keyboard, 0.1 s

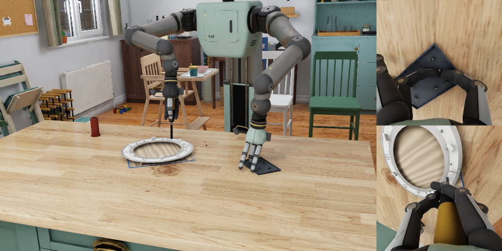R -95 494 1808, -3 95 -31, 8 31 95, 21, tips 0 -3 143, 23 -7 141, 0 36 147, -23 -9 141. L 236 619 1550, -10 99 3, 41 1 91, 6, tips 0 13 128, 23 -103 129, 0 -11 130, -23 -102 129. Base. Camera 622, -1 28 96, 100 4 0

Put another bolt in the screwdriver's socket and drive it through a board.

R> w1 x15 L> x6 thumb 0 -2 1 middle 0 2 0
